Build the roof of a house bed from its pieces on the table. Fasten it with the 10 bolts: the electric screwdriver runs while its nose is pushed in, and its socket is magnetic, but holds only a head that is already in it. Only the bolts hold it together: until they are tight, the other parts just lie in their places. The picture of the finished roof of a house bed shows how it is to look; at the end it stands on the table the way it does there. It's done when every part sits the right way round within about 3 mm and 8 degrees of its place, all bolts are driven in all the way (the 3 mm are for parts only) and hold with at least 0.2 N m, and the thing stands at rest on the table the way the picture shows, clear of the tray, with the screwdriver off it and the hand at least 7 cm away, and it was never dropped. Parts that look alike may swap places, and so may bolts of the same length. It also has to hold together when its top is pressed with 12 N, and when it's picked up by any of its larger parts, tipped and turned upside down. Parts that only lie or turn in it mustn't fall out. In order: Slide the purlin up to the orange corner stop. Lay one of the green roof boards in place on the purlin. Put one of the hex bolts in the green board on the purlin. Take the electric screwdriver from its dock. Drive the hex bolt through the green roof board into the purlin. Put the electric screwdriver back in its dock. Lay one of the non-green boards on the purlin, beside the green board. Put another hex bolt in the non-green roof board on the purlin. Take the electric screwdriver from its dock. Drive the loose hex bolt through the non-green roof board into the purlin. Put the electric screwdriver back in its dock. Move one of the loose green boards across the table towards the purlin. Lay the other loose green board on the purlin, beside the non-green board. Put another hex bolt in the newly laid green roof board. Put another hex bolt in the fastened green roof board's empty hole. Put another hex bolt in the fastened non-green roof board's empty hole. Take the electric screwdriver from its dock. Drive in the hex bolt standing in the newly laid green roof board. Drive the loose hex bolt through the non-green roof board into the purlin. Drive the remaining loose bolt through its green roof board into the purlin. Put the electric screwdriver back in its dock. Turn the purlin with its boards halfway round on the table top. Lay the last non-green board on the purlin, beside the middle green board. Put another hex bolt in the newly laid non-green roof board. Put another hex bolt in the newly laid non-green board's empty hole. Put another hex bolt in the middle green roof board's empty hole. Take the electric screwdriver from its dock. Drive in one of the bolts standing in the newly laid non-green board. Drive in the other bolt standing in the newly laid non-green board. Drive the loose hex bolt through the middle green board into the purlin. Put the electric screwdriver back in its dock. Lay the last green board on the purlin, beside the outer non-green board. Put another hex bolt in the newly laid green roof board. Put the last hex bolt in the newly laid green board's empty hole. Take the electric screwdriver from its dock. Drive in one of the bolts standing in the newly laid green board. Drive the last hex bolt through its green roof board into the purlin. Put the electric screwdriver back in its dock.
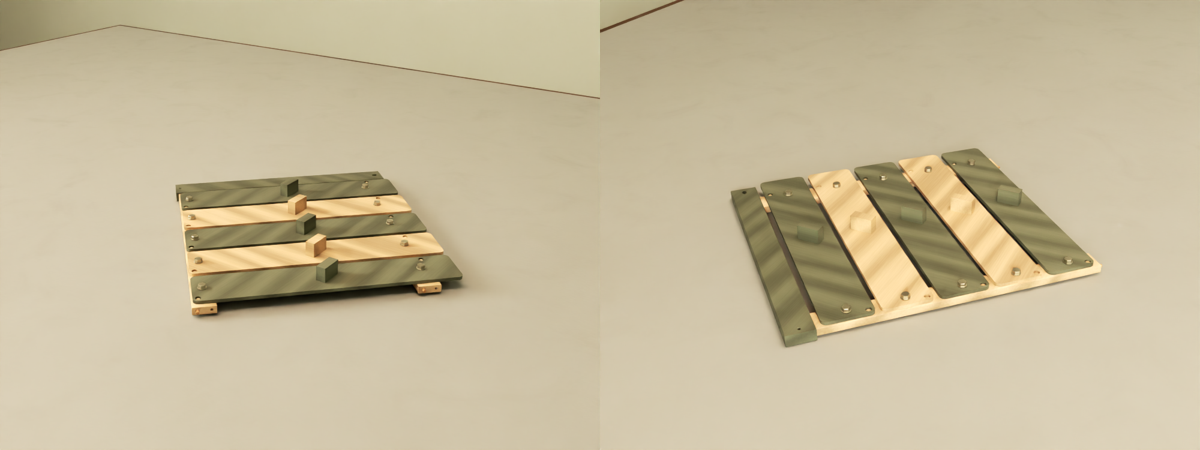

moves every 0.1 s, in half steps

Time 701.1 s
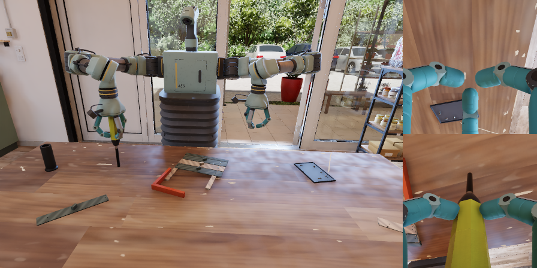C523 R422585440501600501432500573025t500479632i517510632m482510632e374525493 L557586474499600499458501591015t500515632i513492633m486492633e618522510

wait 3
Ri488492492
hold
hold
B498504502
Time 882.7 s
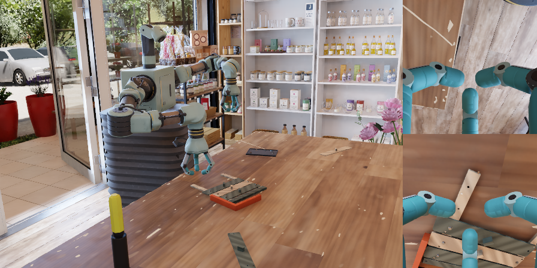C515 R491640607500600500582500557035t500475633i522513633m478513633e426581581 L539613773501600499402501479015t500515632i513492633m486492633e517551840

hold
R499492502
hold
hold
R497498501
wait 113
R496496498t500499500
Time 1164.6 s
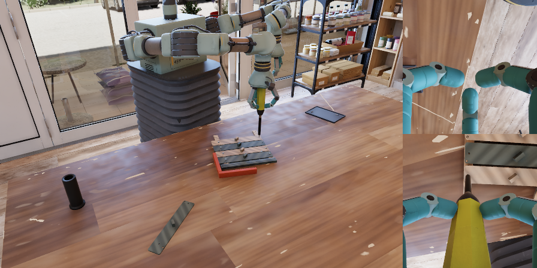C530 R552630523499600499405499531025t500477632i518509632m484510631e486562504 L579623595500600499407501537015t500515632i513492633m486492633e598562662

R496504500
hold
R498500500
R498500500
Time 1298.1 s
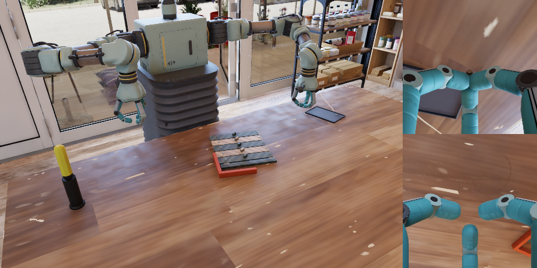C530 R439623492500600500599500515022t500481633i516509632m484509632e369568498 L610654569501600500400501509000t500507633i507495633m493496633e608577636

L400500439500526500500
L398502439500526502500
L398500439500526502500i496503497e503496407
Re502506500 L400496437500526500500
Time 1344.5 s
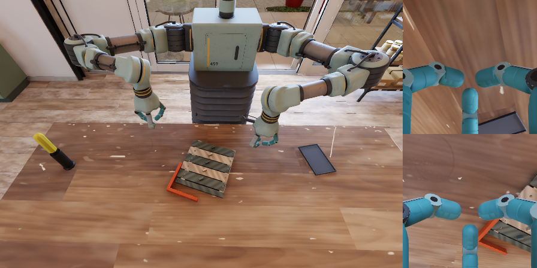C550 R450640384500600500594500466022t500481633i516509632m484509632e391583423 L561654367499600499484501599015t500515633i514492633m487492633e625580382

L599454530
L599456530
L600456532
L600454532
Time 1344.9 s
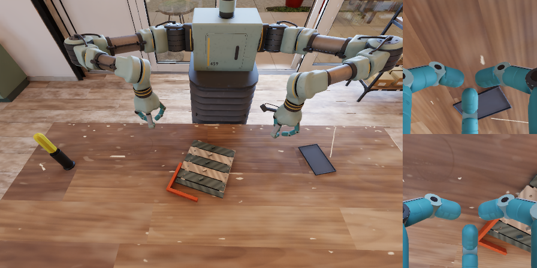C550 R450640384500600500594500466022t500481633i516509632m484509632e391583423 L580646373499600499484501599015t500515633i514492633m486492633e643575396

L592454530
L581458528
L559468521
L538478513
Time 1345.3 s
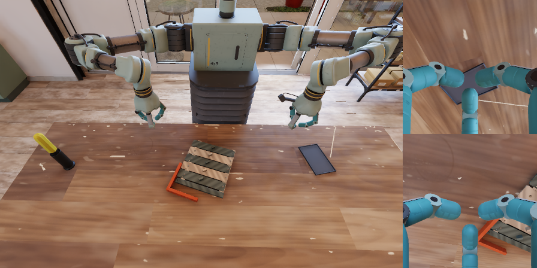C550 R450639384500600500594500466022t500481633i516509632m484509632e391583423 L594639377499600499484501599015t500515633i514492633m486492633e655574411

L519490507
L507494503500498500500
hold
L499498503
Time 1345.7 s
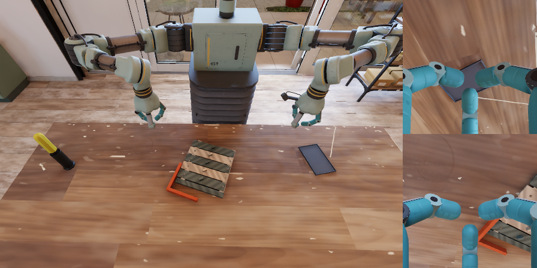C550 R450640384500600500594500466022t500481633i516509632m484509632e391583423 L596639378499600499483501599015t500515633i514492633m486492633e656574413

hold
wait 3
B497493508
B492480524
B488465541
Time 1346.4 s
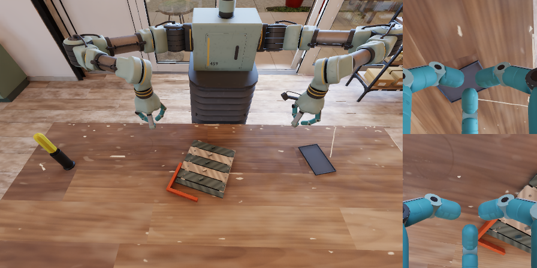C550 R451639383499600501595501469022t500481633i516509632m484509632e389583420 L597640381499600499480500598015t500515633i514492633m486492633e655574419

B484454553
B482448560
B483449560
B485455552
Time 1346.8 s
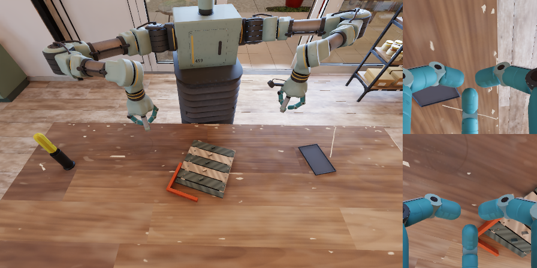C550 R444639380501600500599499485022t500481633i516509632m484509632e379583406 L588638402500600499464501593015t500515633i514492633m486492633e641574448

B488466539
B493481523
hold
hold
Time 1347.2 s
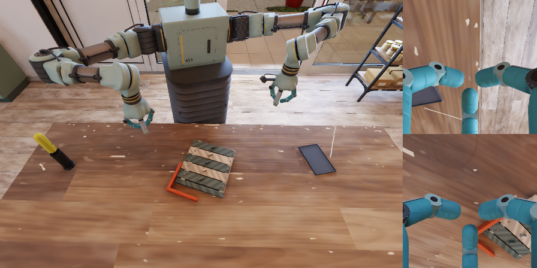C550 R442640377500600501600500493022t500481633i516509632m484509632e376583397 L584639410500600499457501590015t500515633i514492633m486492633e634574461

hold
hold
hold
hold
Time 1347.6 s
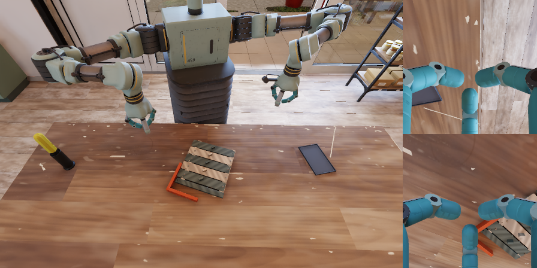C550 R443639377500600500600500493022t500481633i516509632m484509632e376583398 L585639410500600499457501590015t500515633i514492633m486492633e634574461

hold
hold
hold
hold
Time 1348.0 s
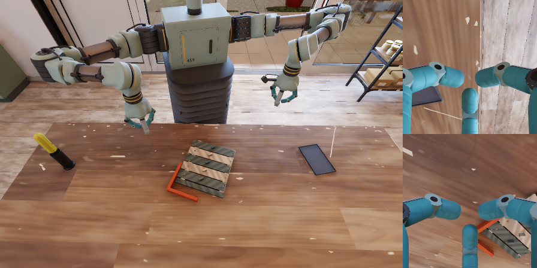C550 R443639377500600500600500493022t500481633i516509632m484509632e376583398 L585639410500600499457501590015t500515633i514492633m486492633e634574461

hold
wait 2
Ri501501500m499500500
R491494501500496500500
R479490497500490500500t500498500i502501500m498501500
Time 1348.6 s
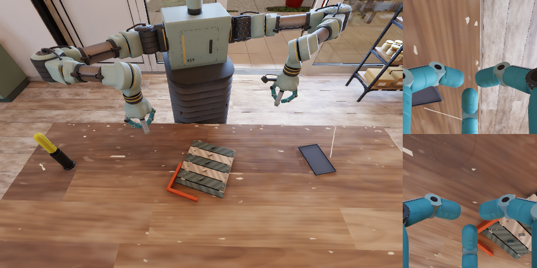C550 R443639377500600500600500494023t500481633i517510632m483509632e376583398 L585639410500600499457501590015t500515633i514492633m486492633e634574461

R455486494500480500500i502501500m498502500
R433482489500468500500m499501500
R411476485500458500500t500496500i503502500m496502500
R397472482500452500500t500499500i501501500m499501500
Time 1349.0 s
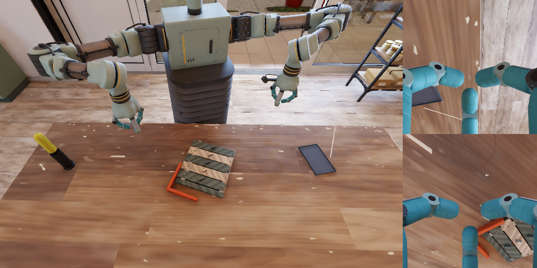C550 R431636375500600501599500512028t500478633i519511632m481511632e369583407 L585639410500600499457501590015t500515633i514492633m486492633e634574461

R390468482500448500500t500495500i505503500m495503500
R387468482498446501500t500499500i501501500m499501500
R389468480498444501500t500493500i506503500m494503500
R389470478498444501500t500499500i501500500m499500500
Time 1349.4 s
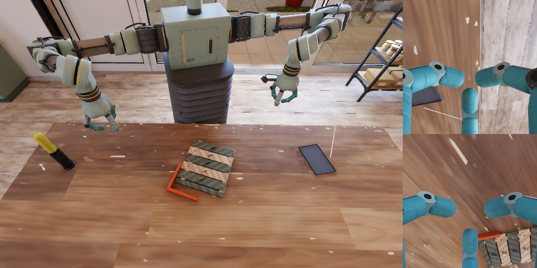C550 R410631371501600500589499545036t500474633i522513633m478513632e361584419 L585639410500600499457501590015t500515633i514492633m486492633e634574461

R389468478498444501500t500493501i506503501m494503501
R389466478499446503500t500499500i501500500m499500500
R389464478499446503500t500494502i507504504m493504504
R391462477499446503500t500496503i502502500m497502500
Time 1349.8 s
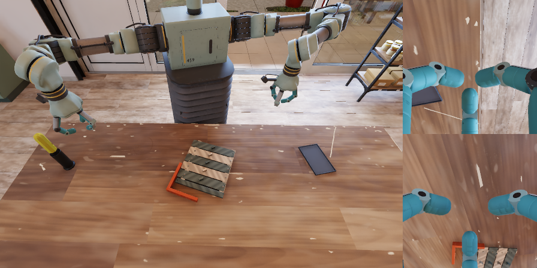C550 R389625366501600500568499573045t500469633i526515634m474515634e358585426 L585639410500600499457501590015t500515633i514492633m486492633e634574461

R389462478500444500500t500494506i507504507m493504507
R389462478499444503500t500497504i502501501m498501501
R387464479499444503500t500494506i506504508m494504508
R387464479499444503500t500495505i501501502m499501502
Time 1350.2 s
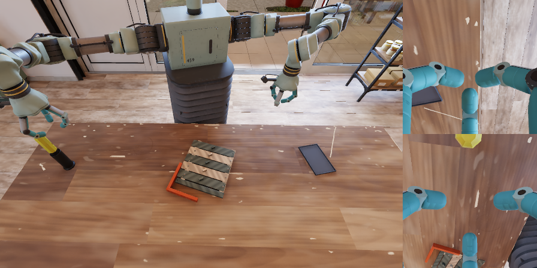C550 R367619362501600500538499592058t500463640i532518639m468518638e357584427 L585639410500600499457501590015t500515633i514492633m486492633e634574461

R394466482499448503500t500494505i506503507m495503507e511466481
R408468484499454503500t500499501i501500501m499500501
R430474489498464504500t500497503i504502505m496502505
R452486493499476503500m498501503
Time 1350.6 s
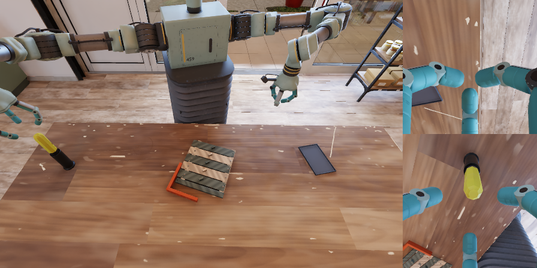C550 R349614358501600501509499600068t500458644i536521644m464521644e359578423 L585639410500600499457501590015t500515633i514492633m486492633e634573460

R476490497498486501500
R492494498
hold
hold
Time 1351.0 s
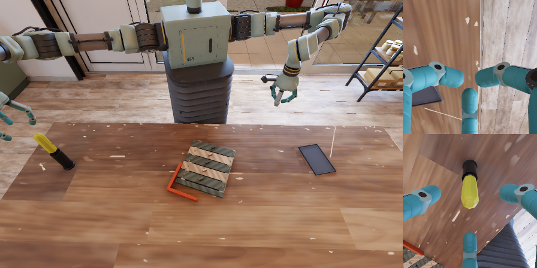C550 R346613357501600500503500600072t500456647i539522647m462522646e360577422 L585639410500600499457501590015t500515633i514492633m486492633e634573461

hold
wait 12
R503500505t500502500i498499500m502499500
R510510508499500503500t500507499i492495499m508495499
R518526512t500512498i485492497m515492497
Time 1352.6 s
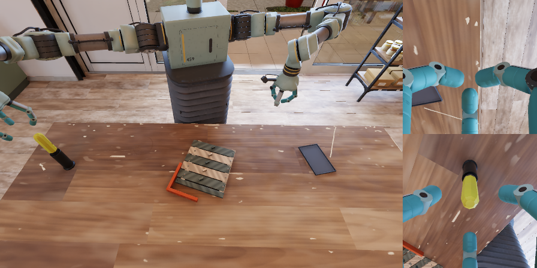C550 R346614358500600500503500600067t500458646i536521647m464521646e360578423 L585639410500600499457501590015t500515633i514492633m486492633e634573461

R527546516498500504500t500518495i478487492m522487492
R527562516i483490493m517490493
R523576513t500511495i486492493m514492493
R514580510498500501500t500488500i510506496m490506496
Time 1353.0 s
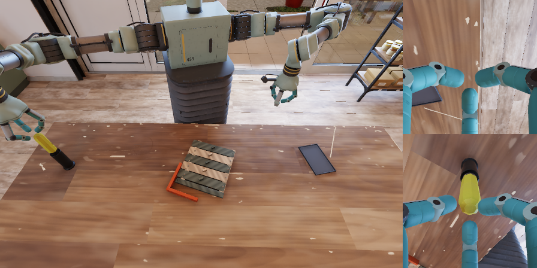C550 R350624360498600499503501600025t500475642i516509640m484509640e357585428 L585639410500600499457501590015t500515633i514492633m486492633e634573461

R507584507t500488496i516510499m483510499
R500588507t500488498i519513503m480513503
R494586502i515509504m489507502
R497558499i505503501
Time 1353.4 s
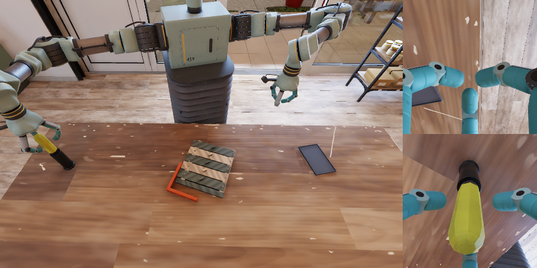C550 R351641360497600499503501600057t500463639i532519638m468518638e356589431 L585639410500600499457501590015t500515633i514492633m486492633e634573460

R501536502
R503520505i499499500
R502508503
R501504502
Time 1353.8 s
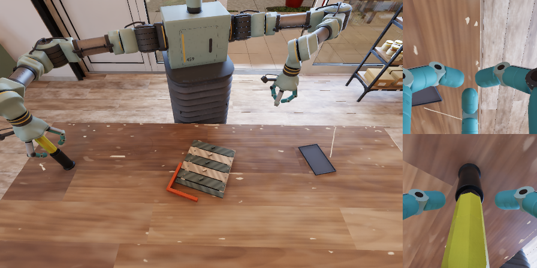C550 R351647360498600499503501600059t500463639i533519638m468519638e355590431 L585639410500600499457501590015t500515633i514492633m486492633e634573461

hold
hold
hold
hold
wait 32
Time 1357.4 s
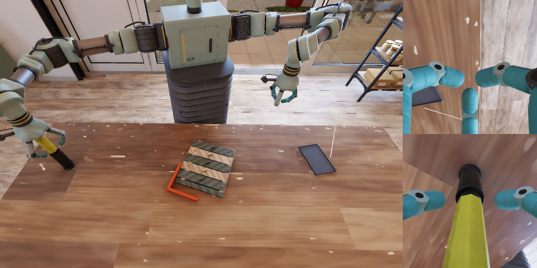C550 R351648360498600499503501600059t500463639i532518638m468519638e355590431 L585639410500600499457501590015t500515633i514492633m486492633e634573460

R501502502501500502500
R501504502
R501506502
R501502502503500501500
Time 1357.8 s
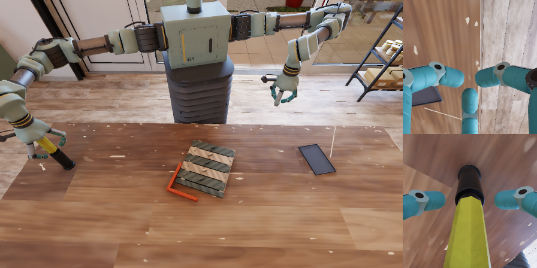C550 R351649360497600500503500600059t500463639i532518638m468519638e356590431 L585639410500600499457501590015t500515633i514492633m486492633e634573460

hold
R502498503501500502500
R502498503
hold
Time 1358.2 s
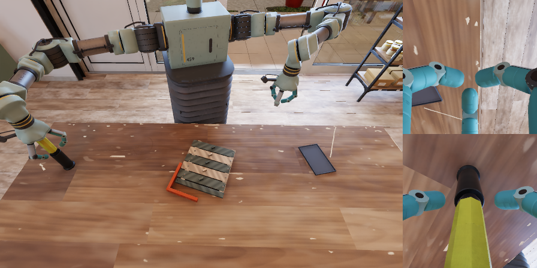C550 R351650360496600501503499600059t500463639i532518638m468519638e356590430 L585639410500600499457501590015t500515633i514492633m486492633e634573460

R501498502
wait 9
R501498502
R502500503
hold
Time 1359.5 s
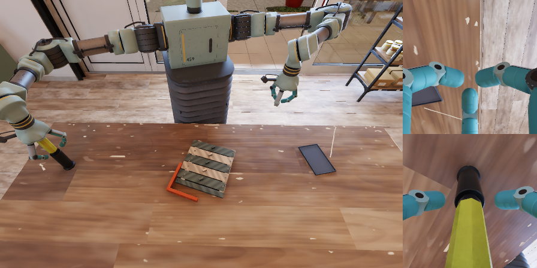C550 R351650360496600501503499600059t500463639i532518638m468519638e356590430 L585639410500600499457501590015t500515633i514492633m486492633e634573460

hold
R501496502
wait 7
R501498502
R501500502
hold
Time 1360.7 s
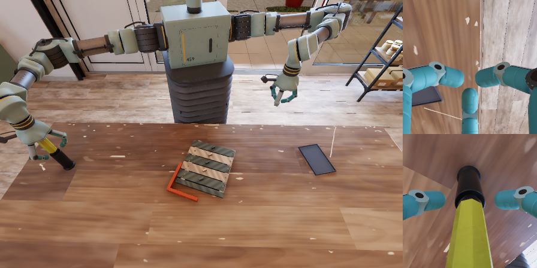C550 R351651360496600501503500600059t500463639i532518638m468519638e356590430 L585639410500600499457501590015t500515633i514492633m486492633e634573460

hold
R501498504
hold
hold
hold
hold
hold
hold
hold
hold
R501500502
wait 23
Rt500502498i497498496m504498496
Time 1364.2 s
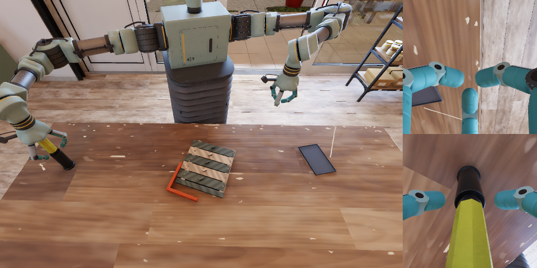C550 R351651360496600501503500600058t500463639i532518638m468519638e356590430 L585639410500600499457501590015t500515633i514492633m486492633e634573460

Rt500512494i489494495m511494495
Ri489494495m511494495
Ri491495498m509494498
Ri494497499
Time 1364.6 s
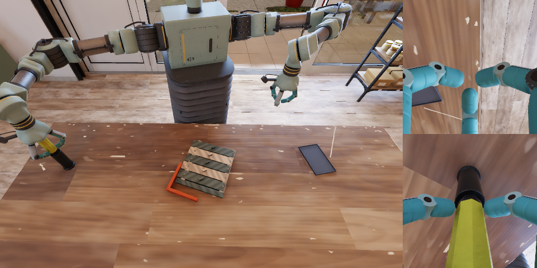C550 R351651360496600501503500600033t500474633i521512633m479512633e356590430 L585639410500600499457501590015t500515633i514492633m486492633e634573460

Rt500502500i495497500m505497500
Rt500503500i495497500m505497500
Rt500504500i500500499m501499500
R501498502t500503499i498499498m502499498
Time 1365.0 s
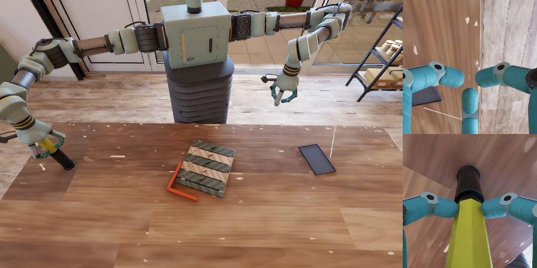C550 R351651360496600501503499600028t500478633i519511633m481510633e356590430 L585639410500600499457501590015t500515633i514492633m486492633e634573460

Rt500505497i493496495m507497495
Rt500508495i487493492m512493492
Rt500510494i484491490m515491490
Ri485491490
hold
hold
hold
hold
Rm514492490
hold
hold
hold
hold
Ri485492490
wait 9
R501496502
R501490502
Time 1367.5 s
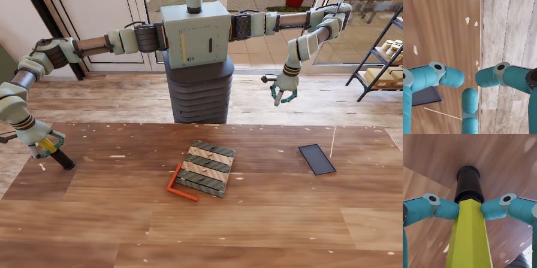C550 R351651360496600501503499600025t500479632i518510633m483510632e356590430 L585639410500600499457501590015t500515633i514492633m486492633e634573460

R501482502
R502464503500500500500
R503446505
R505430504
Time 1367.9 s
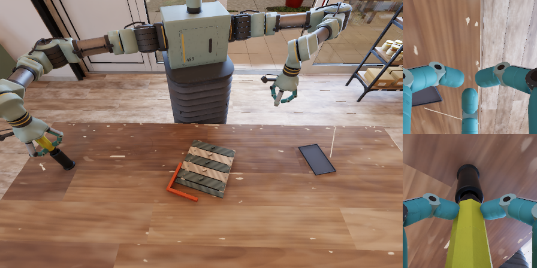C550 R351647360496600501503499600025t500479632i518510633m482510632e356589430 L585639410500600499457501590015t500515633i514492633m486492633e634573461

R507422503
R506418501
R504418499m515493491
R504420499
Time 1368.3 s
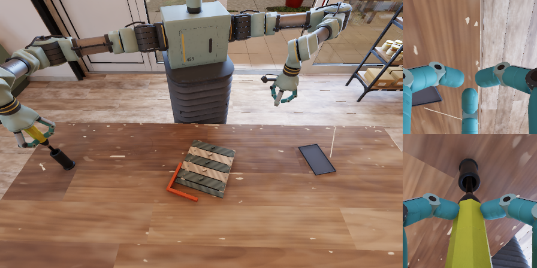C550 R352632360496600501503499600025t500479632i518510633m482510633e356587429 L585639410500600499457501590015t500515633i514492633m486492633e634573461

R507422500
R518430502500502500500
R531442503500504500500m514493491
R557462506500506500500
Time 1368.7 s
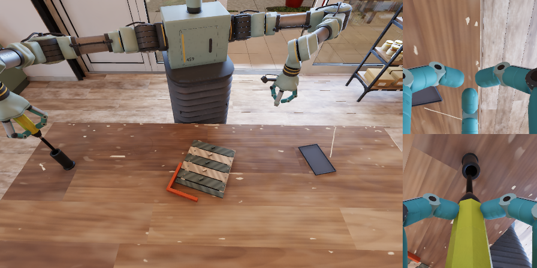C550 R354619360497600501504500600025t500479632i518510633m483510633e358583426 L585639410500600499457501590015t500515633i514492633m486492633e634573461

R580480509501508502500t500509495i486493490
R599498511500510500500
R609508512500510500500m513493491
R611514512500512500500
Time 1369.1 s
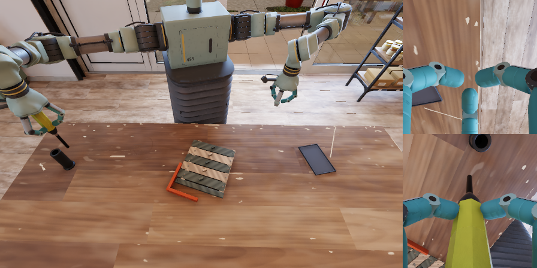C550 R371619361496600501510500599025t500479632i518510633m483510633e358583425 L585639410500600499457501590015t500515633i514492633m486492633e634573461

R614514513499512498500
R615514510499512498500t500508495m513494491e514490471
R615514507499512498500
R614514506499512498500
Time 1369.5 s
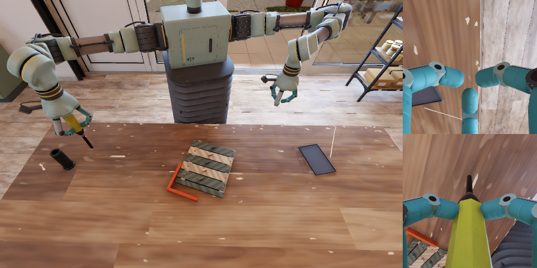C550 R390622362496600501517500599025t500479632i518510633m483510633e360582420 L585639410500600499457501590015t500515633i514492633m486492633e634573460

R615516507501512497500
R614516509501512497500
R612514510499512498500
R614514509499512498500
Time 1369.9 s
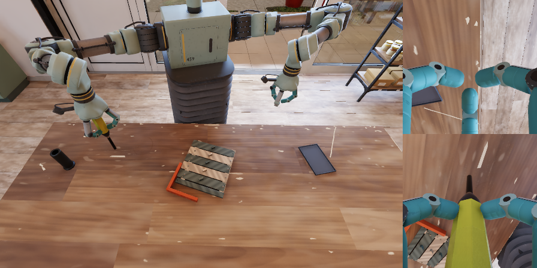C550 R414626364496600501526500597025t500479632i518510633m483510633e366581410 L585639410500600499457501590015t500515633i514492633m486492633e634573460

R616512509499512498500
R614514509499512498500e559498430
R612514510499512498500
R610512511499512498500
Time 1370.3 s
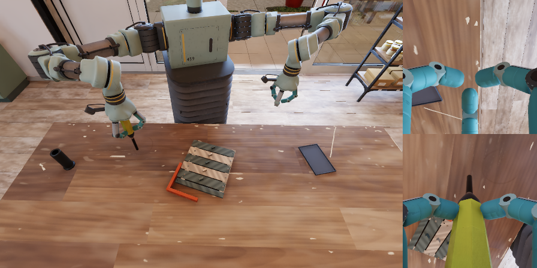C550 R435629365496600500533501594024t500479632i518510633m483510633e377581397 L585639410500600499457501590015t500515633i514492633m486492633e634573460

R613512511499512498500
R613510511499512498500
R613514511499512498500
R611516512500512500500
